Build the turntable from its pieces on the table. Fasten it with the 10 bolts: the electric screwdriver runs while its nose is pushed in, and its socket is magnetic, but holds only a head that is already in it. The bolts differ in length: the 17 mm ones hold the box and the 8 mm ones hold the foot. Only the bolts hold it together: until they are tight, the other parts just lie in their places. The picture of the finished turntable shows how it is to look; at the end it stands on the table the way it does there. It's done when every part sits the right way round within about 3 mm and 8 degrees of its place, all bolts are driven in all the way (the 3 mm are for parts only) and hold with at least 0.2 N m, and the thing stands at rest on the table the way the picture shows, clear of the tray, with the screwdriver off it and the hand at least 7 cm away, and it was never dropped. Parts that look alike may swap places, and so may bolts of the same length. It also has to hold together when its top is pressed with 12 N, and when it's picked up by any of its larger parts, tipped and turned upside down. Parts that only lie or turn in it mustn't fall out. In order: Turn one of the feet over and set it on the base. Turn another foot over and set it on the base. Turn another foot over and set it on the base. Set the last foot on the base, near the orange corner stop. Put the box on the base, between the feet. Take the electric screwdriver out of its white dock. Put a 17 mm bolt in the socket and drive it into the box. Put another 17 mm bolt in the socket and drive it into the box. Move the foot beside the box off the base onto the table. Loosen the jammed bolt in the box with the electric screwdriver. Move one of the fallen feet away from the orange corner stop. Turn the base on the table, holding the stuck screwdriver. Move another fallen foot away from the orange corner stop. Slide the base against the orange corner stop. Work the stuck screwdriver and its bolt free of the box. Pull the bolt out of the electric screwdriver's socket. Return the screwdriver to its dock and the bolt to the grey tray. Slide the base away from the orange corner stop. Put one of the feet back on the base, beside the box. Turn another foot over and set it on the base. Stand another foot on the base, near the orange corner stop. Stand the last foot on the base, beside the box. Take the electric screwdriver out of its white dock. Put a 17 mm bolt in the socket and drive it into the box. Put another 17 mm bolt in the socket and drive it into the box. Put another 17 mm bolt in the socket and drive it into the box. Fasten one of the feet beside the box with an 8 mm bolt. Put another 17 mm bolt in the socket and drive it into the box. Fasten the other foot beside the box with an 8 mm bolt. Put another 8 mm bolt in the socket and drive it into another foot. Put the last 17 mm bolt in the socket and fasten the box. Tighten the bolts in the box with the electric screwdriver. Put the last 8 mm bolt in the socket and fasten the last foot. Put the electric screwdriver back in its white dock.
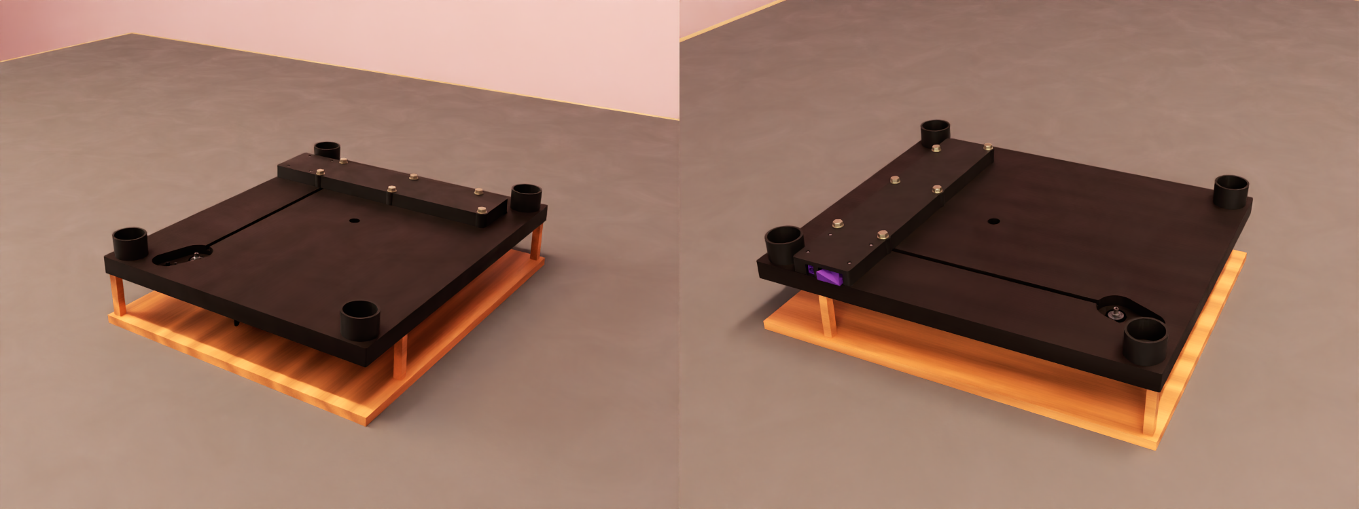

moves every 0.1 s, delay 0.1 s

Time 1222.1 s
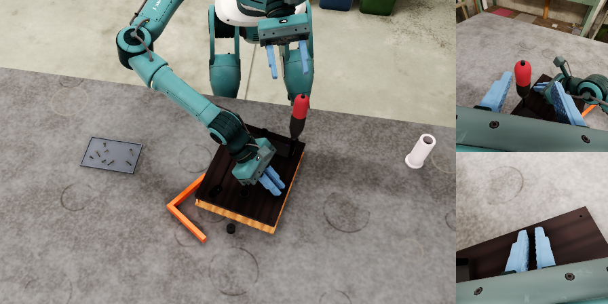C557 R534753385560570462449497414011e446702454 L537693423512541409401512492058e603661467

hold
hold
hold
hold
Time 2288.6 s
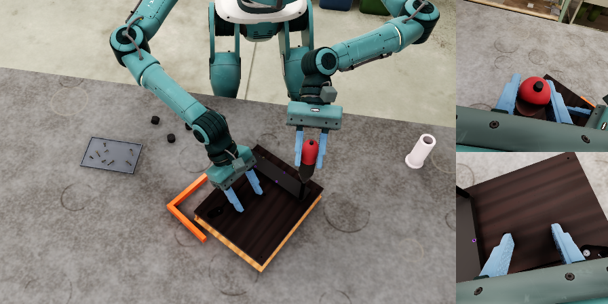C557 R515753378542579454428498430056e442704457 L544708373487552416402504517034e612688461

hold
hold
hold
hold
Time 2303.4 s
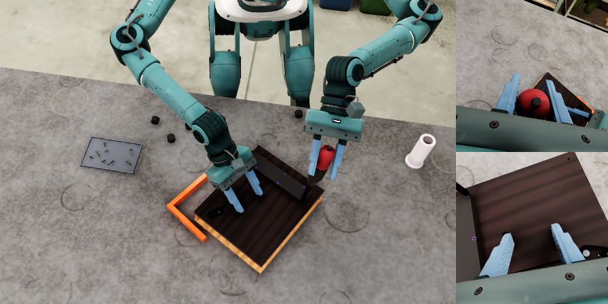C557 R515753377542578453428498431056e442703457 L551708367479560423402489519033e614688462

hold
hold
hold
hold
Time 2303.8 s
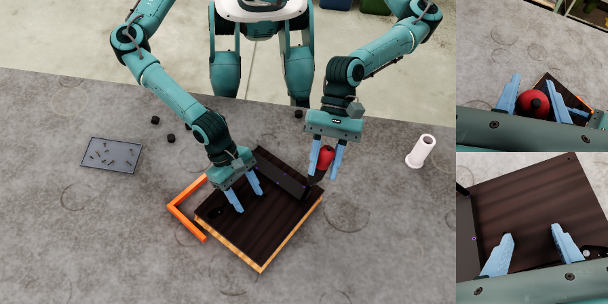C557 R515753377542578453428498431056e442703457 L551708367479560423402489519034e614688462

hold
hold
hold
hold
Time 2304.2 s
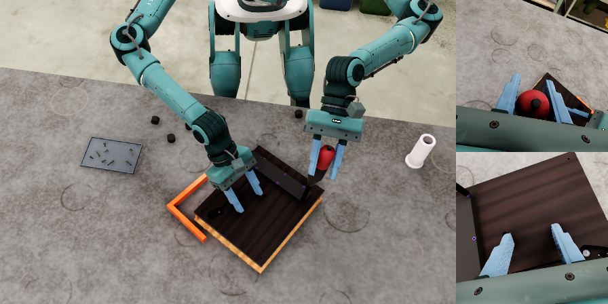C557 R515753377542578453428498431056e442703457 L551708367479560423402489518034e614688462

hold
hold
hold
hold
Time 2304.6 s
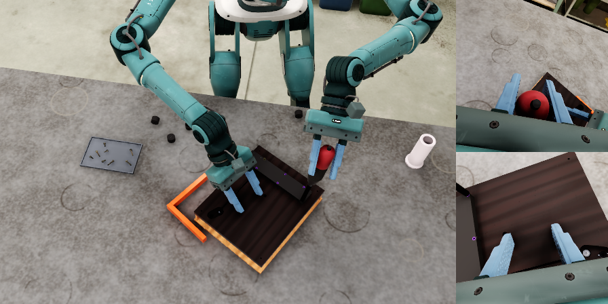C557 R515753377542578453428498431056e442703457 L551708367479560423402489519034e614689462

hold
hold
hold
hold
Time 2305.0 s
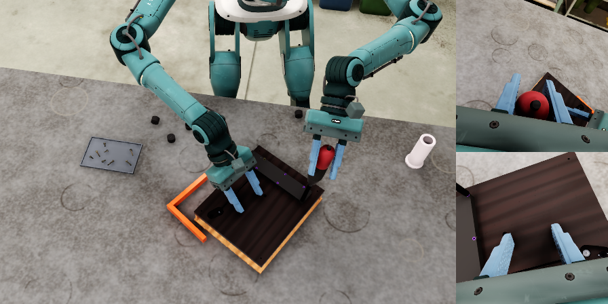C557 R515753377542578453428498431056e442703457 L551708367479560423402489518034e614688462

L502504499500500497500
L501503501498500497500
L500503502497500497500
L498503503497500497500
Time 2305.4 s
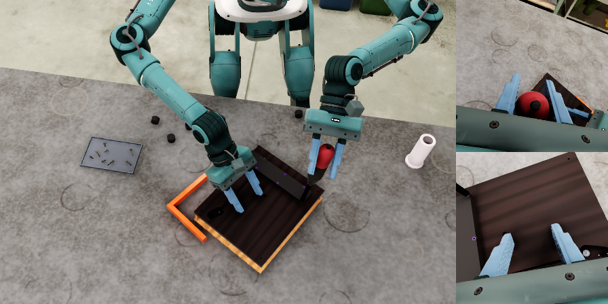C557 R515753377542578453428498431056e442703457 L550708367479559422402490518034e614689462

L497502504496500497500
L496502504496500497500
L496502503497500498500
L497502501498500498500
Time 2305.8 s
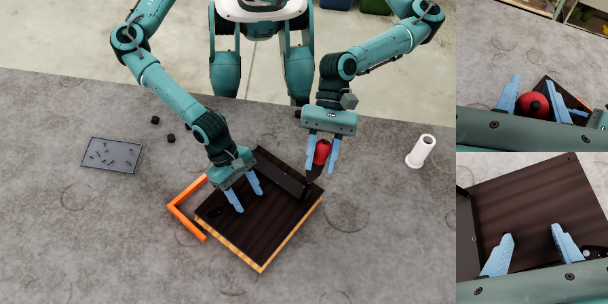C557 R515753377542578454428498431056e442703457 L549707370481554418402493519034e616690463

L498503500
L498503500
L497503501500500498500
hold
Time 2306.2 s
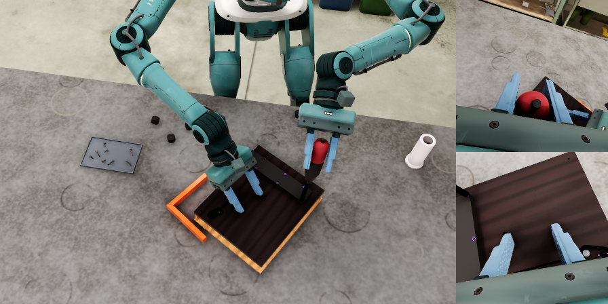C557 R515753377542578454428498431056e442703457 L548707370481551416402495519034e616690463

L497503501
hold
L497504501501499498500
L497503501
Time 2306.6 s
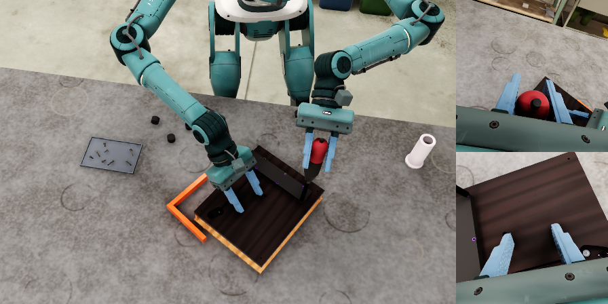C557 R515753377542578454428498431056e442703457 L548707370482551416402496519034e615690462

L497503501
L496503500501500498500
hold
L496504500
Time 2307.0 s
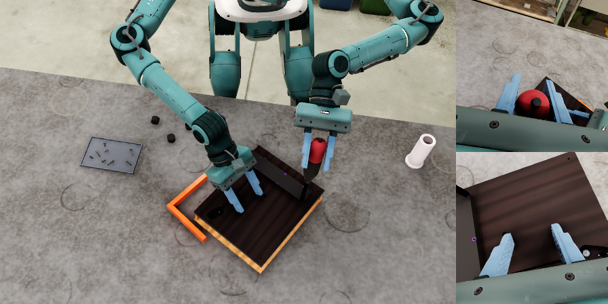C557 R515753377542578454428498431056e442703457 L547707370484551415402498518034e614690462

L497503501
L498504501
L498504500
L498503500
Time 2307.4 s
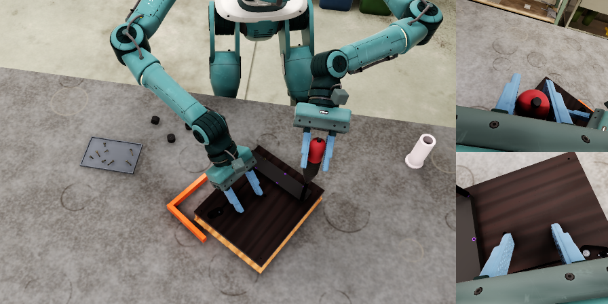C557 R515753377542578454428498431056e442703457 L547707371484551415402498518034e615690462

hold
hold
hold
hold
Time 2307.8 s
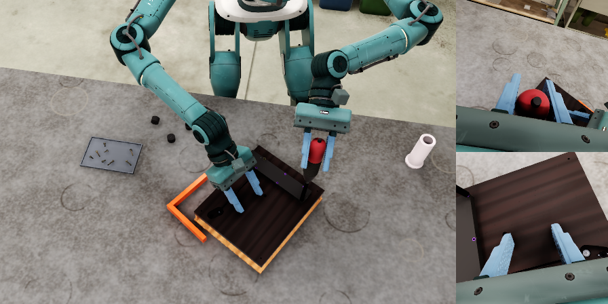C557 R515753377542578454428498431056e442703457 L547707370484551415402498518034e614690462

hold
hold
hold
hold
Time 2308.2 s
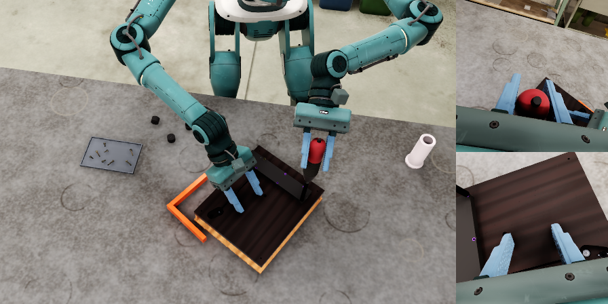C557 R515753377542578454428498431056e442703457 L547707371484550415402498518034e614690462

hold
hold
hold
hold
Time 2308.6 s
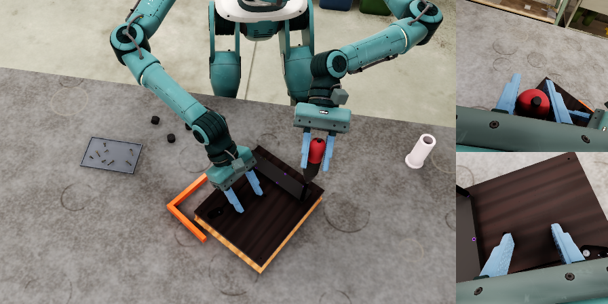C557 R515753377542578454428498431056e442703457 L547707370484550415402498518034e614690462

hold
hold
hold
L498504500
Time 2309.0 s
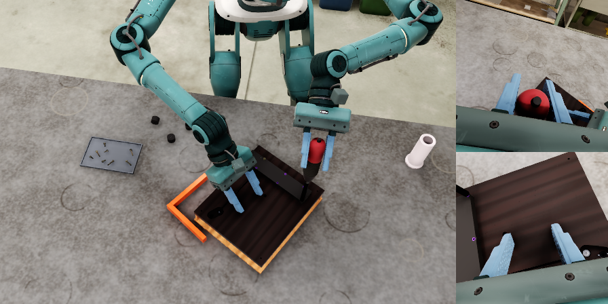C557 R515753377542578454428498431056e442703457 L547707371484551415402499518034e614690462

L496503500501501499500
L495503500
L494503499501500498500
L493503499502500498500
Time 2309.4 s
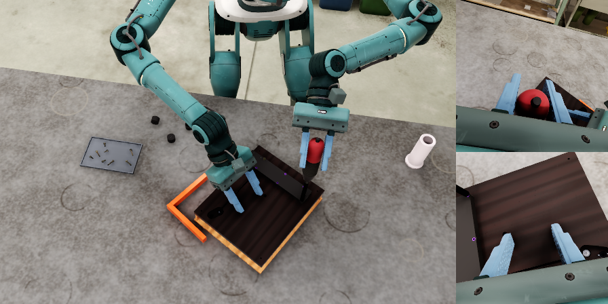C557 R515753377542578454428498431056e442703457 L546707371485550415402500518034e613689462

L492502499502500497500
L491502499502500497500
L492502499
L493502499501501499500
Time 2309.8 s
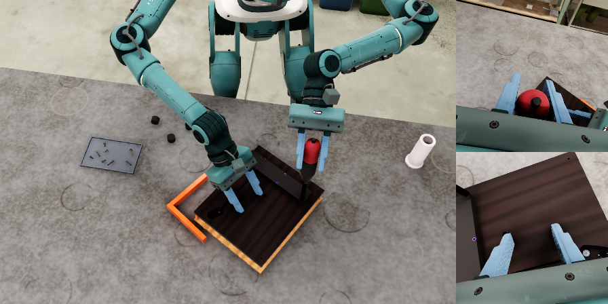C557 R515753377542578454428498431056e442703457 L544707370487552415402504517034e610688461

hold
L493503500502500498500
L493503500
hold
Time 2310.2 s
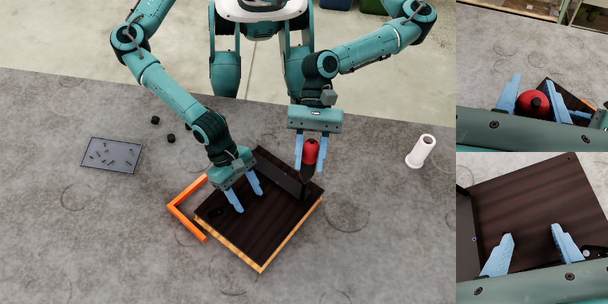C557 R515753377542578454428498431056e442703457 L544707370488552415402506518034e609688461

L494503500502501499500
L494503499
L494503499
L493503499502500498500
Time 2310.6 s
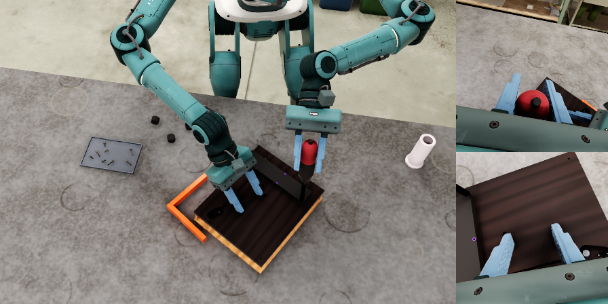C557 R515753377542578454428498431056e442703457 L543707369488552415402506518034e608688460

hold
L494503499503500499500
L494503499503500499500
hold
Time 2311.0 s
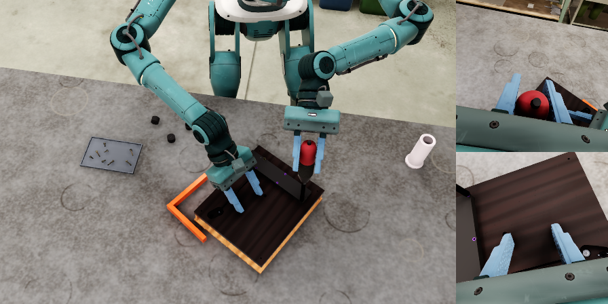C557 R515753377542578454428498431056e442703457 L543707369489553416402507518034e607687460

L495503500
hold
hold
hold
